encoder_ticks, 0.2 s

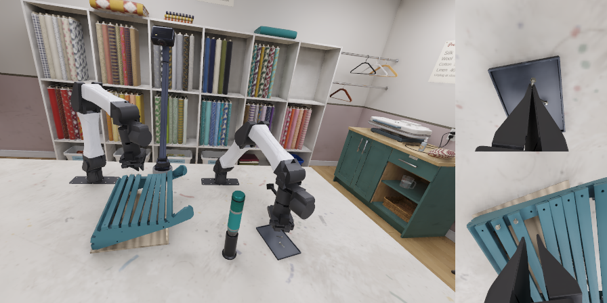R joints 50 2 100 75 83 51, 192 -62 139, -5 12 -99, 2 99 12, 16. L joints -20 39 73 69 90 -30, 422 455 32, -1 0 -100, 17 99 0, 1. Camera 990 135 556, -91 18 -37, 15 98 11
2611,2066,3184,2903,2995,2627,16,1823,2488,2881,2831,3076,1710,1

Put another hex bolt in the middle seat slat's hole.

2619,2066,3177,2832,3017,2666,16,1845,2450,2879,2866,3056,1764,0
